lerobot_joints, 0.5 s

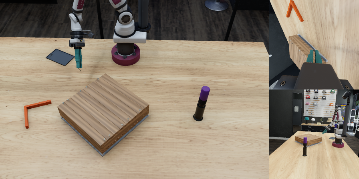R joints 74 19 141 64 47 -50, 223 -223 123, 64 7 -77, -75 30 -59, 6. Camera 1241 123 1080, -67 -4 -74, -5 100 -1
{"j1.pos": 74.0, "j2.pos": 19.4, "j3.pos": 141.0, "j4.pos": 64.5, "j5.pos": 47.5, "j6.pos": -49.7, "grip.pos": 8}

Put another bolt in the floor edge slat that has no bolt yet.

{"j1.pos": 54.8, "j2.pos": 16.0, "j3.pos": 140.1, "j4.pos": 66.3, "j5.pos": 44.7, "j6.pos": -67.0, "grip.pos": 0}
